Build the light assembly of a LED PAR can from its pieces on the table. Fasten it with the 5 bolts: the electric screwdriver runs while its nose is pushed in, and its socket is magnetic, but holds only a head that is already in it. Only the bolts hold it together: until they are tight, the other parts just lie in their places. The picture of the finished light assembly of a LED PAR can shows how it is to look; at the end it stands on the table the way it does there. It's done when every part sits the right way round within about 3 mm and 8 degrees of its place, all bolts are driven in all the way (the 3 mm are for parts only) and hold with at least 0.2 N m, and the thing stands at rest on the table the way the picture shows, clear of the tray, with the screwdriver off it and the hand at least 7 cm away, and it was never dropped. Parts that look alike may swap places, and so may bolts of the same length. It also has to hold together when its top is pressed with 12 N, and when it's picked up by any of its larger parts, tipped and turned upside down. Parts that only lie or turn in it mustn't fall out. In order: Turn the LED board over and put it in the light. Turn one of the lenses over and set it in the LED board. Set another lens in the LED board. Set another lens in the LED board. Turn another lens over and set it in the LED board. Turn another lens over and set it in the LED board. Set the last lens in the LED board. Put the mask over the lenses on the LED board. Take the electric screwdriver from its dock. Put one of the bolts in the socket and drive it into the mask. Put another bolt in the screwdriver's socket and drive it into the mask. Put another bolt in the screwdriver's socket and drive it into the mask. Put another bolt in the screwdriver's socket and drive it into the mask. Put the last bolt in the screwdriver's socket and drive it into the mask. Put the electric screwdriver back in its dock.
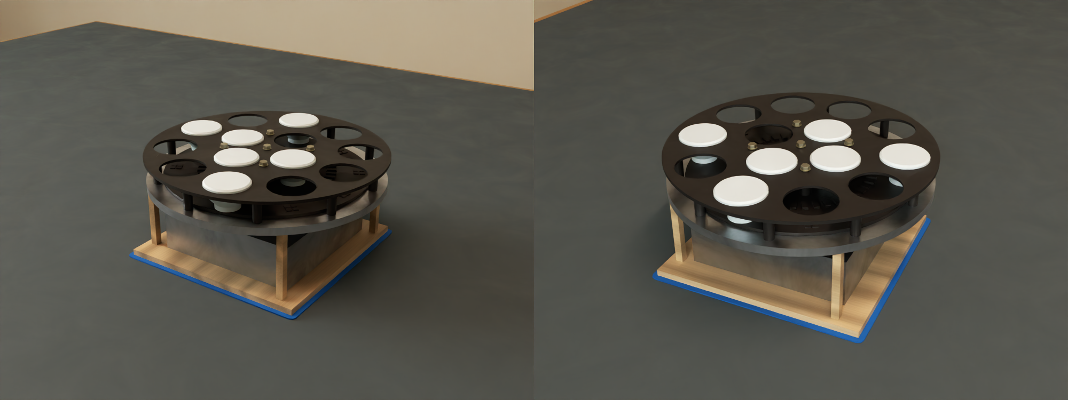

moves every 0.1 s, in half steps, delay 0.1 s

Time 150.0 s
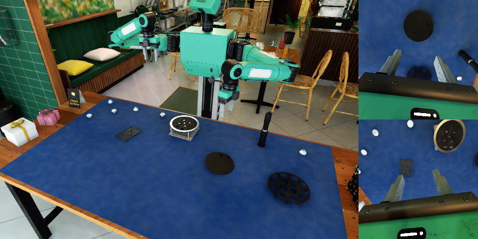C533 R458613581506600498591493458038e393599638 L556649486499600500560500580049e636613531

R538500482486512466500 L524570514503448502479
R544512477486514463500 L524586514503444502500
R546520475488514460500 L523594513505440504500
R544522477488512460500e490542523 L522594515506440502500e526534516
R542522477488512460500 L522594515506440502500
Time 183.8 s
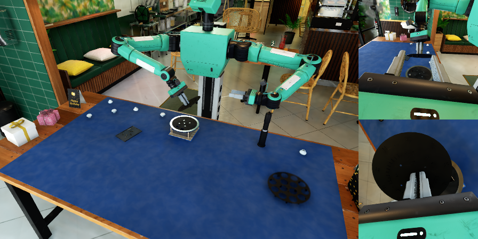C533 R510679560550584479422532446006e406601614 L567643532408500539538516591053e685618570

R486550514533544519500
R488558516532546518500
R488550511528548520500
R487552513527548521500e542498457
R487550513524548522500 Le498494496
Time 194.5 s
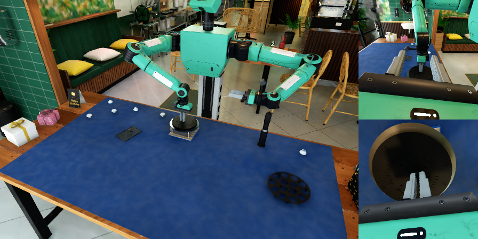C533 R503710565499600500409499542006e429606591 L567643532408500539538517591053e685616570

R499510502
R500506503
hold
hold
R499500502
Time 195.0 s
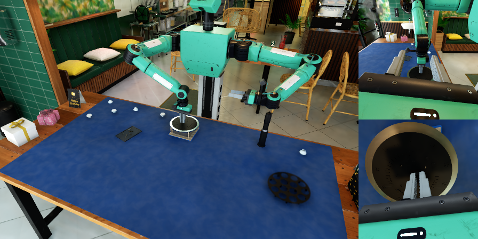C533 R503712565500600500409500542006e429608591 L567642532408500539538517591053e685616570

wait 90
R500498503
hold
hold
R500498503500502500500
hold
R500500500
hold
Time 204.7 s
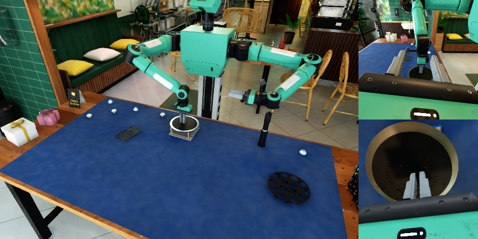C533 R504712565500600500410499543006e430608591 L567642532408500539538517591053e685616570

hold
hold
hold
hold
hold
hold
hold
hold
hold
hold
hold
hold
hold
hold
hold
hold
hold
hold
hold
hold
hold
hold
hold
hold
hold
hold
hold
hold
hold
hold
hold
hold
hold
hold
hold
hold
hold
hold
hold
hold
hold
hold
hold
hold
hold
hold
hold
hold
hold
hold
hold
hold
hold
hold
hold
hold
hold
hold
hold
hold
hold
hold
hold
hold
hold
hold
hold
hold
hold
hold
hold
hold
hold
hold
hold
hold
hold
hold
hold
hold
hold
hold
hold
hold
hold
hold
hold
hold
hold
hold
R499498504
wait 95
R499500502500500500515
R499500502500500500511
hold
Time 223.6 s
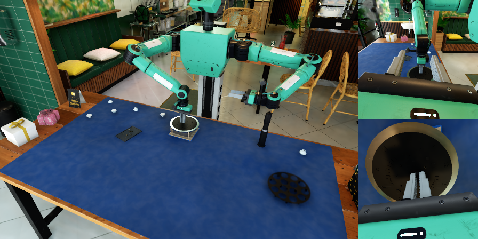C533 R504712565500600500410499543006e430608591 L567642532408500539538517591053e685616570

hold
hold
hold
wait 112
R499496504
R500490503
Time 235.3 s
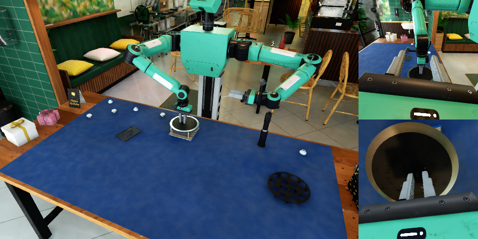C533 R503713565499600501410499543017e430608591 L567643532408500539538517591053e685616570

R498482503500498500500
R487470510500496500500
R471460520500494500534
R451458535500488500500e457462538
R436466551500484500500
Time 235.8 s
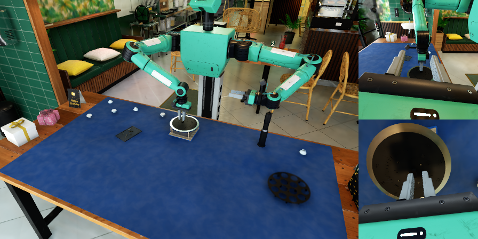C533 R500706567499600501408499540036e424601596 L567643532408500539538517591053e685617570

R423478561500482500500
R416488566500482500500e431478573
R414498567500482500500e425500584
R415502565500480500500e419524599
R416504566500480500500e420542613
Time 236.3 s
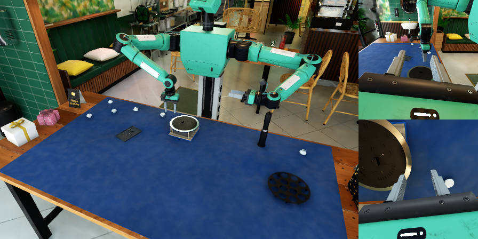C533 R479702583500600500403500524051e404599617 L567642532408500539538517591053e685616570

R415506568500482500500e426546625
R418508568500482500500e438544629 Le498504499
R418512568500480500500e450542637
R417516569500480500500e459544644 Le498510499
R415514568500482500500e472532647
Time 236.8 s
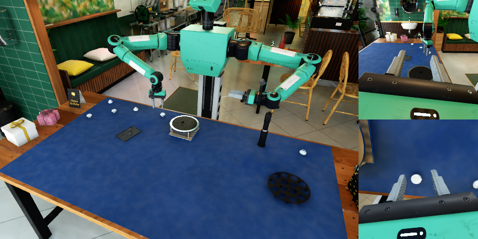C533 R457705600500600500400500506051e388611654 L567643532408500539538517591053e685618570

R411514570500482503500
R414518569500480503500e496520640
R416516566500480500500 Le498498496
R416520566500482500500
R417522562500482500500
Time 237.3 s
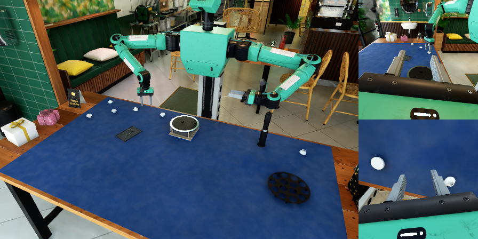C533 R434709618500600500401500488051e387614690 L567642532408500539538517591053e685616570

R419530563500480500500
R427534557500482500500
R436536551499484502500
R456530536499488502500
R475520521502492501500
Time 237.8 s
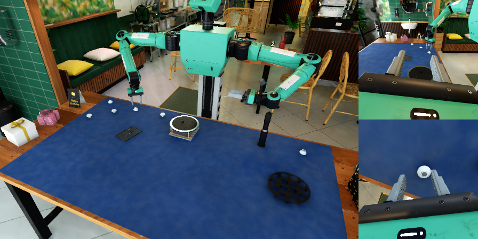C533 R415717632500600499404500473051e392614709 L567642532408500539538517591053e684617570

R490510510502496501500
hold
hold
hold
hold
hold
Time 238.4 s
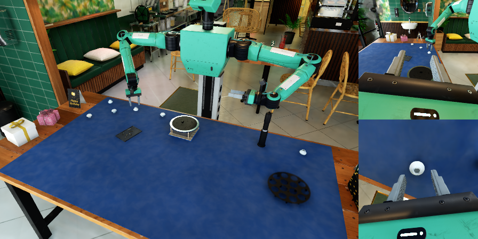C533 R413720634500600500404500470051e392614709 L567642532408500539538517591053e684616570

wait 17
R500500500
R500506500
R502516501
R503526502
R504534501
R503532500e492512478
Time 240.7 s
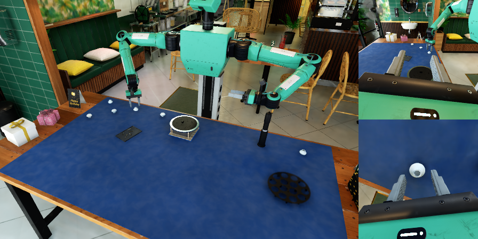C533 R413724634500600500404500470051e391615705 L567642532408500539538517591053e684616570

R503528502
R502518501
R502510501
hold
hold
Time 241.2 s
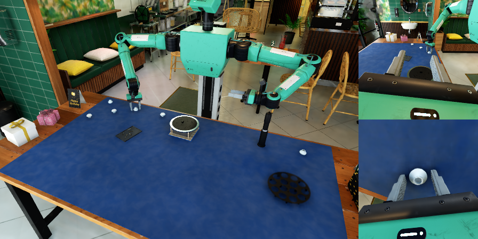C533 R413730634500600500404500470051e390616702 L567642532408500539538517591053e685617570

R502498501500500500460
R502498501500500500460
R502498501498498499460
R500498500498498499490
R500500500500500500490
